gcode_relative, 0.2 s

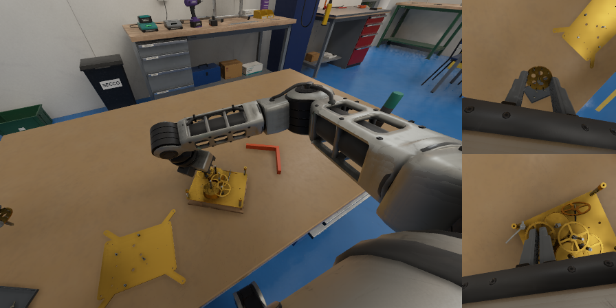R 467 -106 79, 27 -37 -89, -73 -68 6, 4. L 419 298 197, 4 -8 -100, -93 -37 -1, 37. Base. Head -25 45. Camera 114 -34 492, 64 -30 -71, -42 -91 0

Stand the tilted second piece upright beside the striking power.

T1 G91 G1 X-0.4 Y-0.9 Z-3.1 A0.0 B0.0 C0.0 S0.0
T2 G91 G1 X0.0 Y0.0 Z0.0 A0.0 B0.0 C0.0 S27.6
